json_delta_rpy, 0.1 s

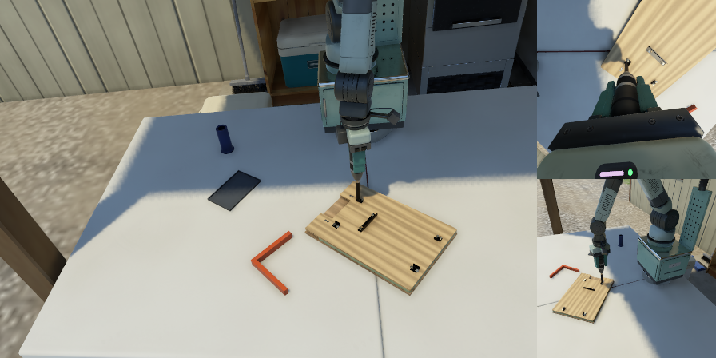R 365 -30 920, 0 0 -100, 98 18 0, 36. Camera 1205 -51 1654, -72 -19 -67, -10 98 -16

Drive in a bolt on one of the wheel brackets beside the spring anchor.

{"arm": {"position": {"x": -1.4, "y": 1.6, "z": -0.2}, "grip": 0.00}}
